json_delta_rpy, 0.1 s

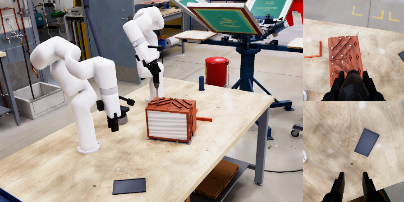R 400 -450 289, 0 0 -100, 88 -47 0, 34. L 329 -28 403, 50 7 -86, 16 -99 1, 34. Camera 1299 -1315 907, -57 73 -39, 80 59 -7

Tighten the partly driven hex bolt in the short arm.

{"left": {"position": {"x": -0.2, "y": -0.3, "z": -1.8}, "grip": 0.00}}
